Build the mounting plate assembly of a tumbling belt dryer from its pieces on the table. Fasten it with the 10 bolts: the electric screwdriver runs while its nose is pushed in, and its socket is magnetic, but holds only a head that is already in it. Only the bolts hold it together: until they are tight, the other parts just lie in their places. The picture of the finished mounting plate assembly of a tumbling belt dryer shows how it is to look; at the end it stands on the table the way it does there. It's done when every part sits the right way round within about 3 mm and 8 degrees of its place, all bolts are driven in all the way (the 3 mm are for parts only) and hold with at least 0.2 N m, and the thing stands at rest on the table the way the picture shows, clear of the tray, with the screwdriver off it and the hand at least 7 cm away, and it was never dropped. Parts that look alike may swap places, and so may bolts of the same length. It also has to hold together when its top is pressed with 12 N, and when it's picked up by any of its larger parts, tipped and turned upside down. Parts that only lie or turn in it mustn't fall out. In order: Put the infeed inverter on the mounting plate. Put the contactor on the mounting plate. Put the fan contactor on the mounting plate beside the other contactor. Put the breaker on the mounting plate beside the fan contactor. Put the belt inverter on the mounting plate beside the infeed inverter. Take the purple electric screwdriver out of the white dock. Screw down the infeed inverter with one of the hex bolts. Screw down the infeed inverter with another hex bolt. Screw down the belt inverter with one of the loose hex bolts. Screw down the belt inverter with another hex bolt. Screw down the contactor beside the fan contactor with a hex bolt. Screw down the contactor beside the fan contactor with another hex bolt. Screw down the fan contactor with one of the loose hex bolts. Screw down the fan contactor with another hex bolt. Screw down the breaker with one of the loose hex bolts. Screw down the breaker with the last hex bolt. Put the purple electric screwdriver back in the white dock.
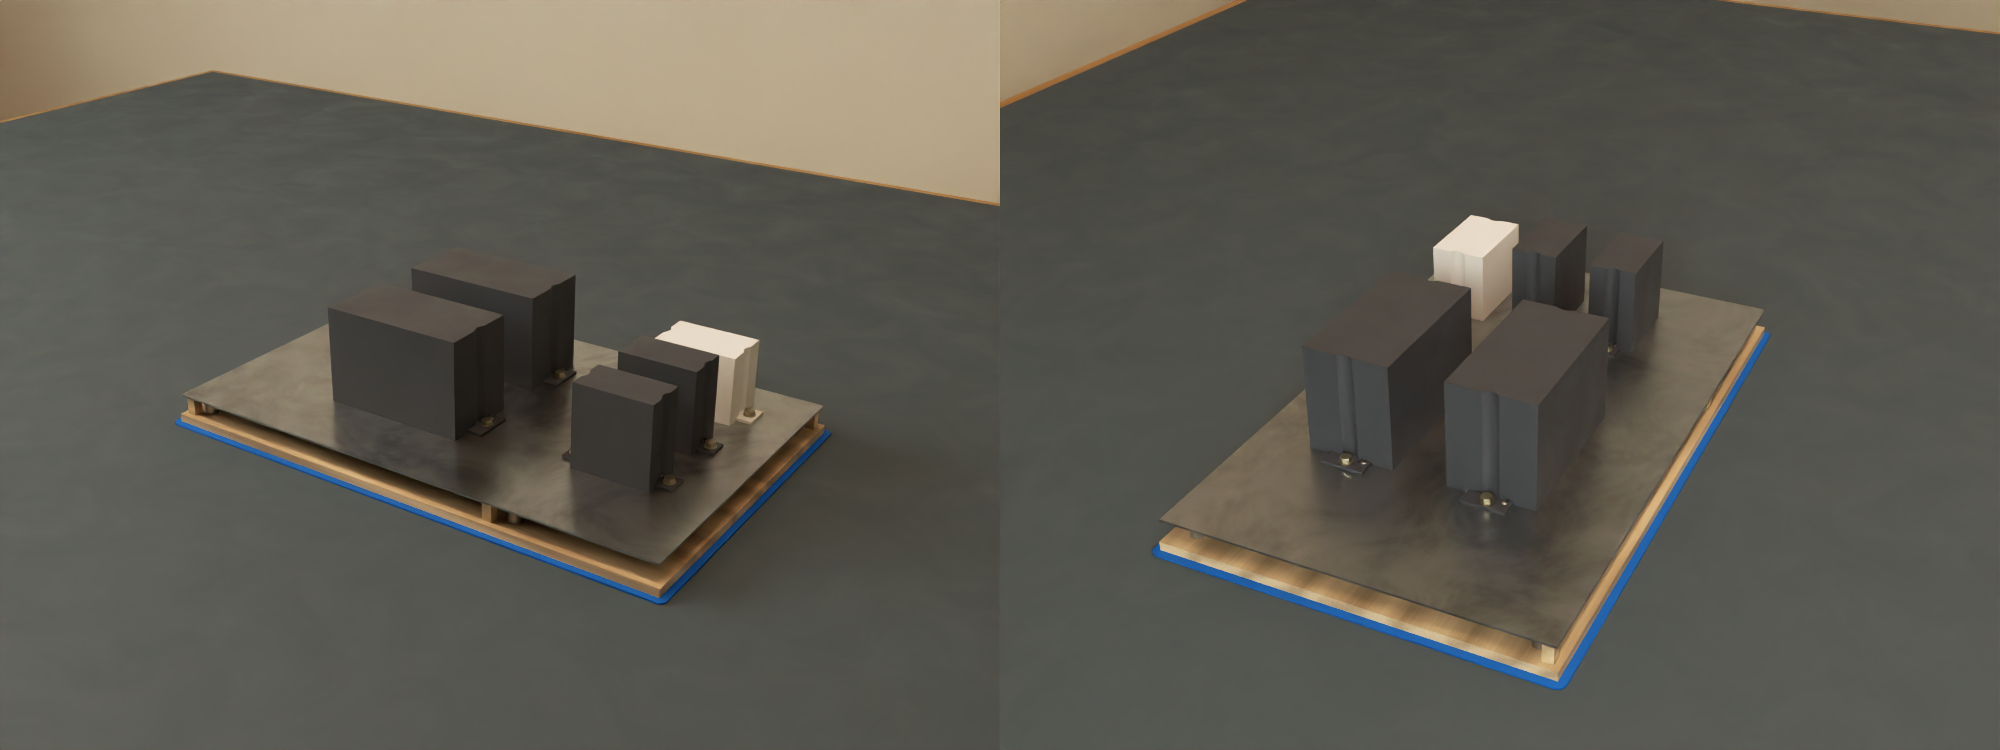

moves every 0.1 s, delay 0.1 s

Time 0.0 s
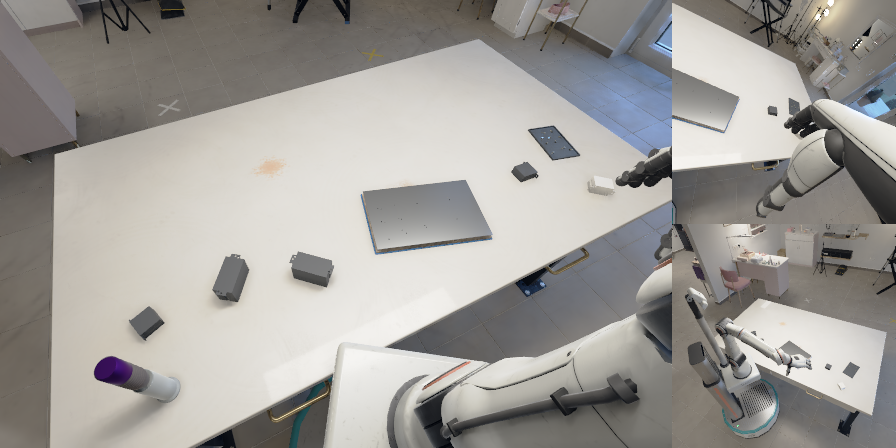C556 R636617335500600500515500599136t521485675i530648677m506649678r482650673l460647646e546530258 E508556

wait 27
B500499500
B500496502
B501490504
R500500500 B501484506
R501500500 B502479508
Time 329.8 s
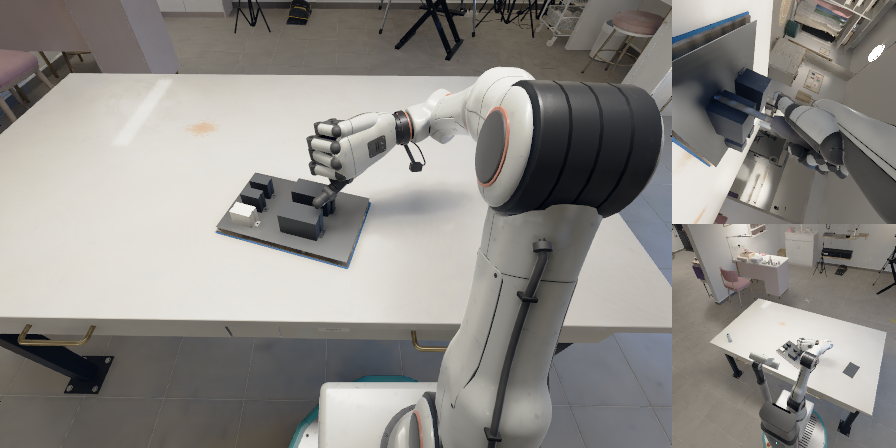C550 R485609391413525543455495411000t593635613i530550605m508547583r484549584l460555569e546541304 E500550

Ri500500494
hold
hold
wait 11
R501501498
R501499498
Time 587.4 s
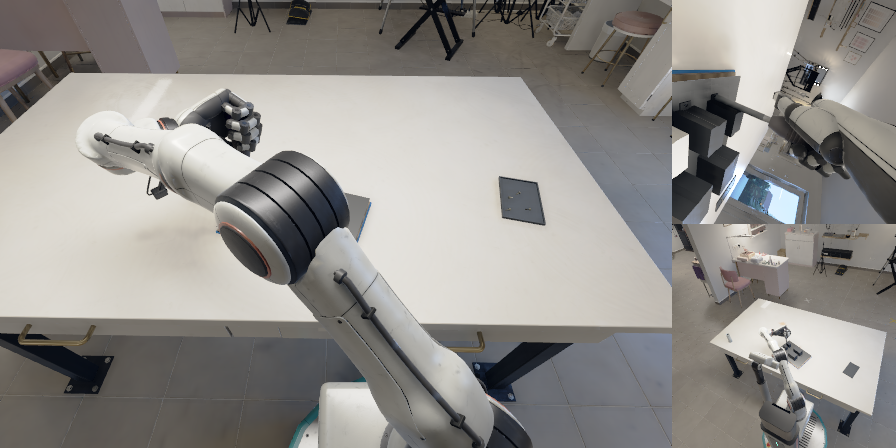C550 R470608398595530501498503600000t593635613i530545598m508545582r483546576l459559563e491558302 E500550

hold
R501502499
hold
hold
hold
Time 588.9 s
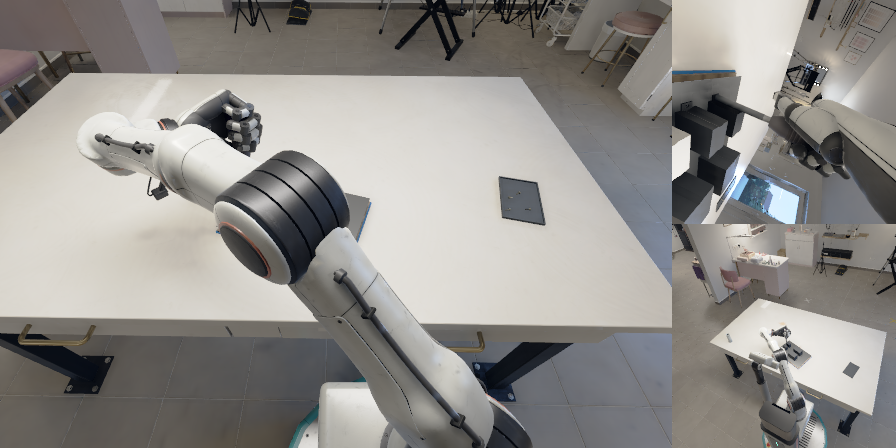C550 R470608398595530501498502600000t593635613i530545598m507545582r483546576l459559563e491558302 E500550

hold
R501502499
hold
hold
R501502500
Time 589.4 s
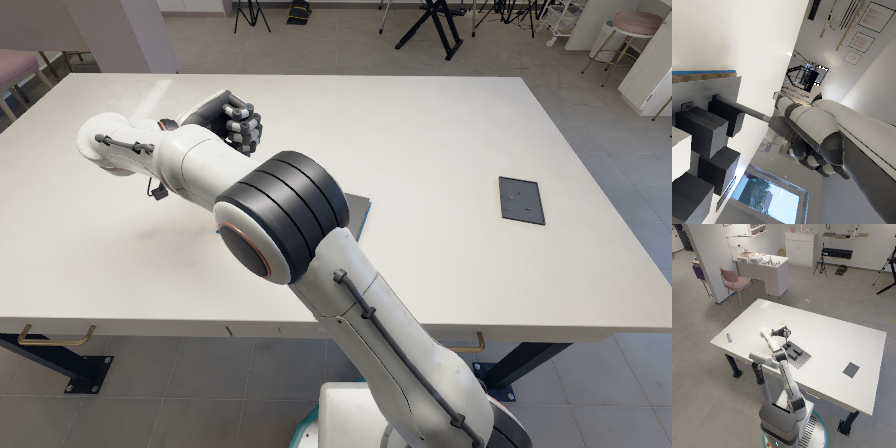C550 R470609398595530501498502600000t593635613i530545598m507545582r483546576l459559563e491558302 E500550

hold
hold
R501502499
hold
hold
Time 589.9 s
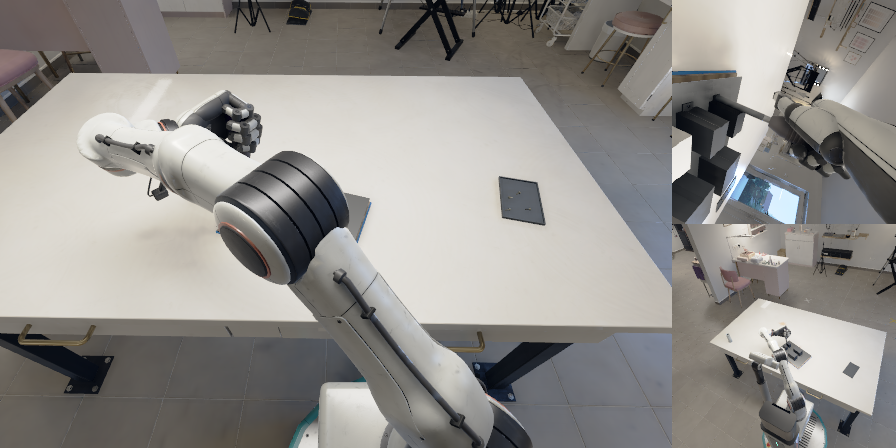C550 R470609398595530501498502600000t593635613i530545598m507545582r483546576l459559563e491558302 E500550

hold
hold
hold
R501502500
Rr500502496
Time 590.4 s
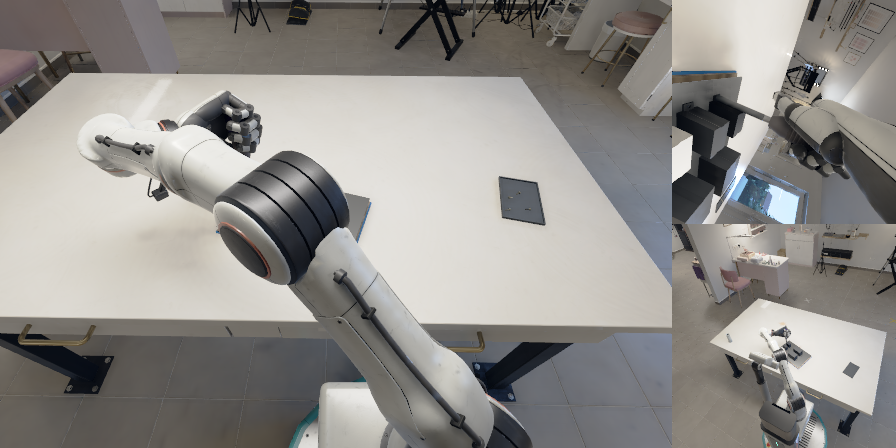C550 R470609398595530502497502600000t593635613i530546598m507545582r483546576l459559563e491558302 E500550

hold
hold
hold
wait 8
R501501499
R500499499
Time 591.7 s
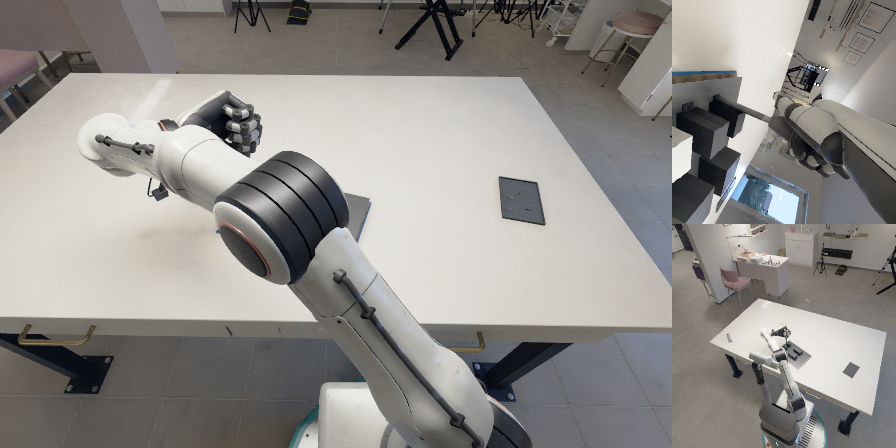C550 R470609398595530501498503600000t593635613i530545598m507545582r483546576l459559563e491558302 E500550

R499497499
R499495499
R499493500
R500490500
R501488499
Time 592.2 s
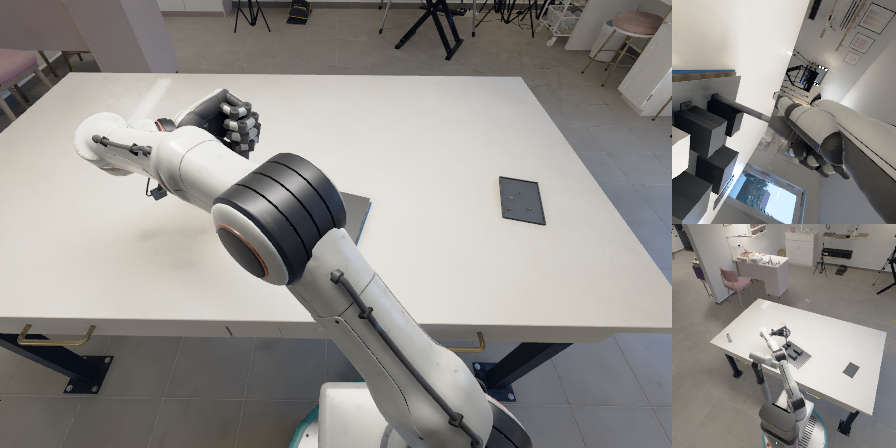C550 R470607397596528501498503600000t593635613i530545598m508545582r483546576l459559563e490559302 E500550

hold
hold
hold
hold
hold
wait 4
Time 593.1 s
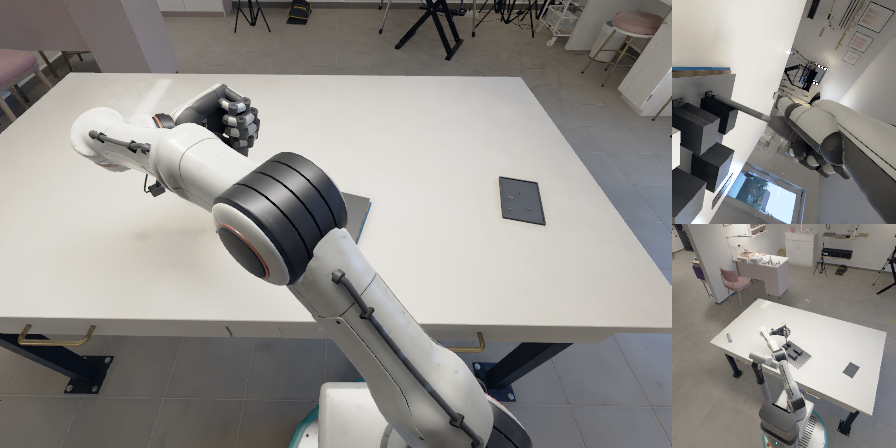C550 R470605397596528501498502600000t593635613i530545598m508545582r483546576l459559563e490559302 E500550

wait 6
R500496500
R500494500
R499489499
R498483499
R498475500
R500470501
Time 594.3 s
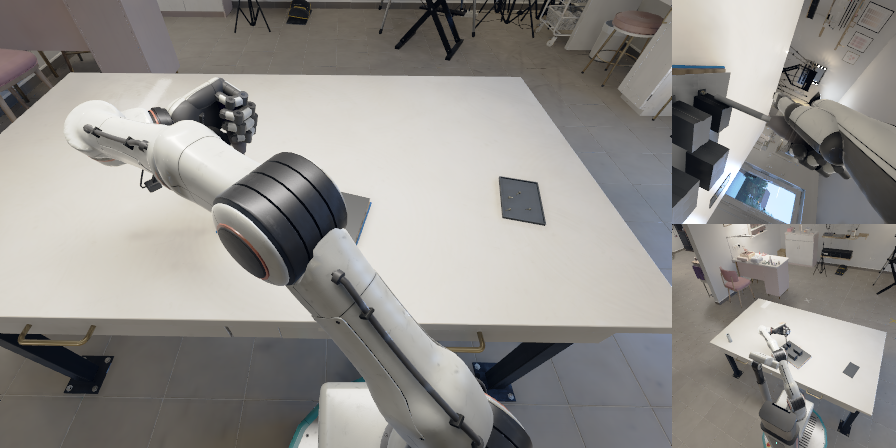C550 R469601398596528501498502600000t593635613i530545598m508545582r483546576l459559563e490559302 E500550

R513471501
R532478500500499501500
R547489500
R552497500501499502500
R553502500
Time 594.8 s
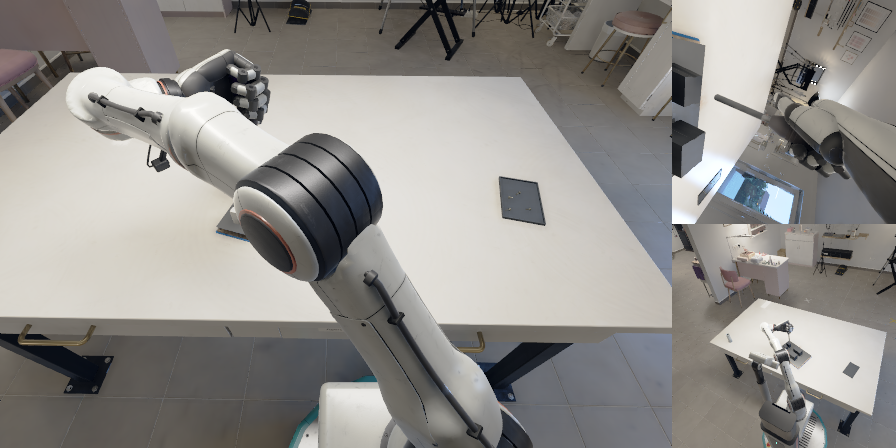C550 R480590398596528502497502600000t593635613i530545598m508545582r483546576l459559563e499550298 E500550

R554503499500499501500
R556503499500499501500
R556502499500499502500
R554501499500499502500
R554502499
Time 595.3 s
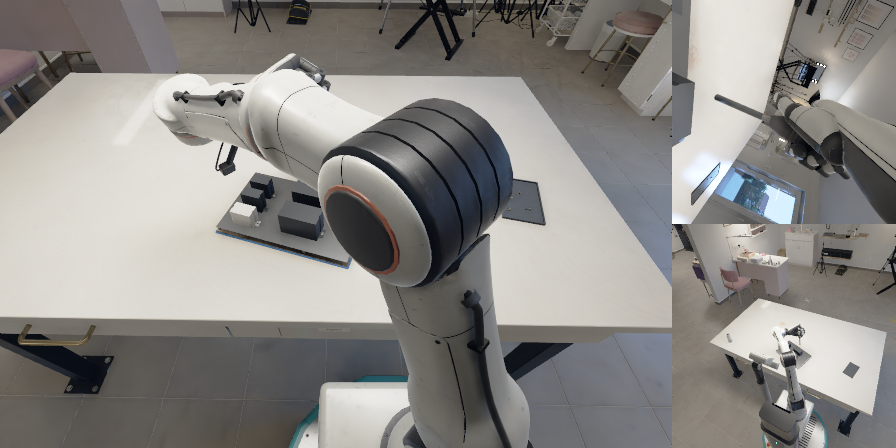C550 R509592399596529503496502600000t593635613i530545598m508545582r483546576l459559563e517538290 E500550

R554503500501498502500
R555503500
R555502499
R555501500500499501500
R554501500500498501500
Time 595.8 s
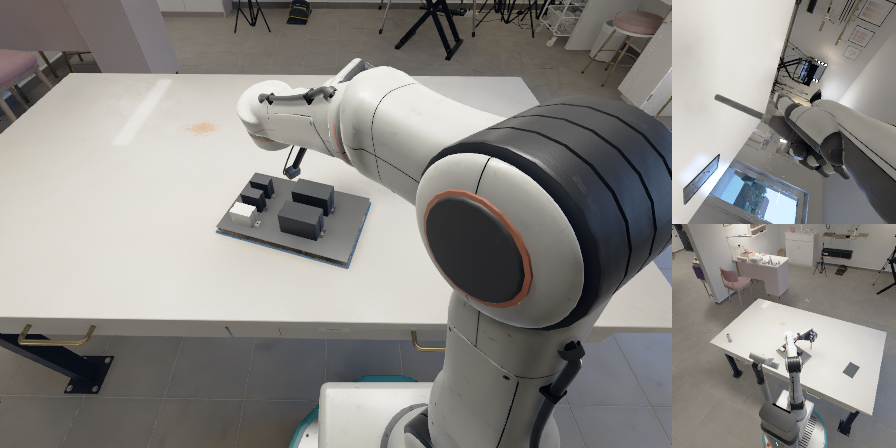C550 R539594399596529505494502600000t593635613i530545598m508545582r483546576l459559563e531533280 E500550

R554502499
R553502499501498502500
R552502500
R553502500
R554502500501498501500
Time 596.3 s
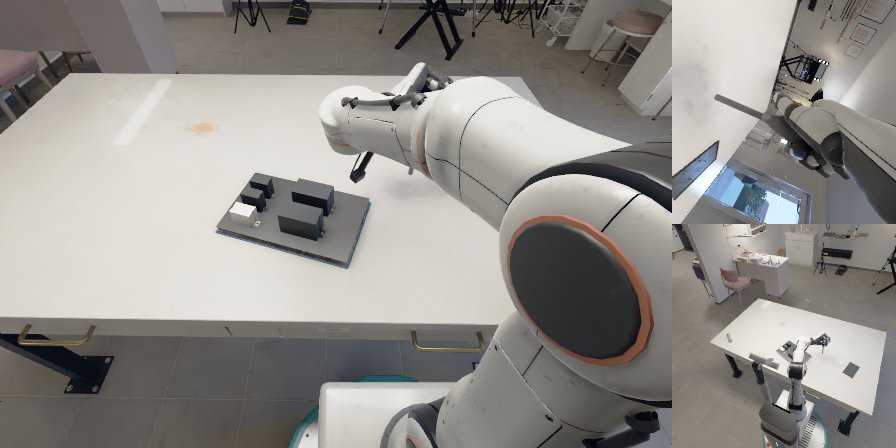C550 R568596400595530507492502600000t593635613i530545598m508545582r483546576l459559563e539531271 E500550

R555502499
R555502499500498501500
R555502500500498501500
R554502501501498501500
R555503501501498501500
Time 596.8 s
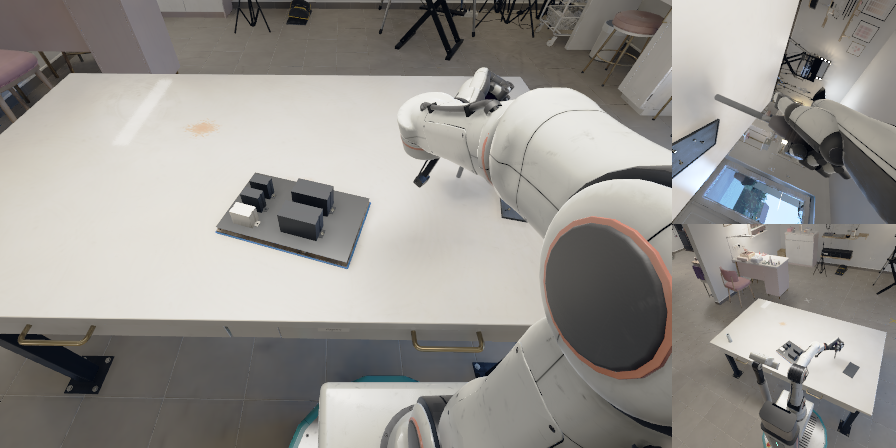C550 R600599400595530509490502600000t593635613i530545598m508545582r483546576l459559563e542530268 E500550

R555503501501498501500
R554502500
R552501500501498501500
R545504500
R535508500
